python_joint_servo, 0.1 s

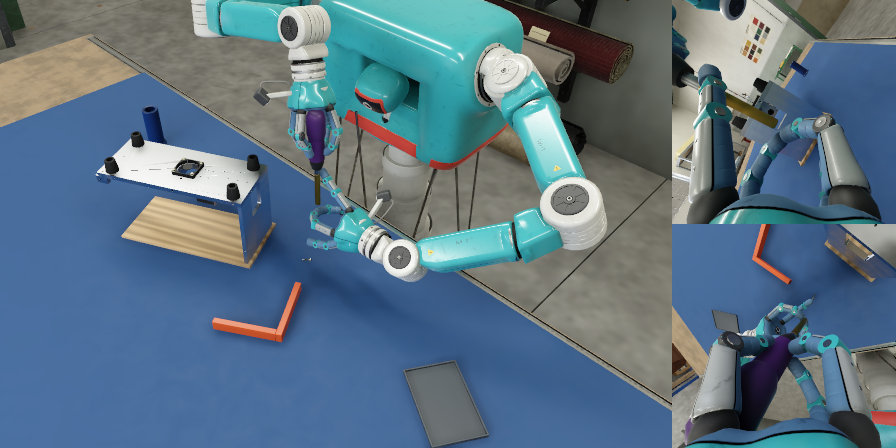R joints 104 21 -61 90 -92 82 76, 420 112 259, 20 34 -92, -93 -24 -29, 23, tips 0 -23 121, 16 0 118, 0 14 118, -20 0 120. L joints 56 67 -78 106 17 38 126, 428 118 126, 8 -100 0, -97 -8 -22, 0, tips 0 4 110, 83 0 119, 0 -4 110, -76 0 122. Torso joints 349. Base. Camera 1054 800 910, -53 -53 -66, -71 70 1
right.servo_j([1.815, 0.359, -1.066, 1.566, -1.608, 1.439, 1.322])
right.gripper.move(0.023)
right.move_thumb(0.000, -0.023, 0.121)
right.move_index(0.016, 0.000, 0.118)
right.move_middle(0.000, 0.014, 0.118)
right.move_ring(-0.020, 0.000, 0.120)
left.servo_j([0.983, 1.172, -1.368, 1.856, 0.299, 0.667, 2.195])
left.gripper.move(0.000)
left.move_thumb(0.000, 0.004, 0.110)
left.move_index(0.083, 0.000, 0.119)
left.move_middle(0.000, -0.004, 0.110)
left.move_ring(-0.076, 0.000, 0.122)
torso.move(0.349)
base.move(0.000, 0.000, 0.000)

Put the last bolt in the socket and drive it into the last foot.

right.servo_j([1.814, 0.360, -1.066, 1.569, -1.609, 1.438, 1.323])
right.gripper.move(0.008)
right.move_thumb(-0.001, 0.003, 0.104)
right.move_index(0.000, -0.011, 0.108)
right.move_middle(-0.009, 0.005, 0.113)
right.move_ring(0.011, -0.010, 0.098)
left.move_thumb(0.000, -0.001, 0.106)
left.move_index(0.085, 0.000, 0.118)
left.move_middle(0.000, 0.004, 0.104)
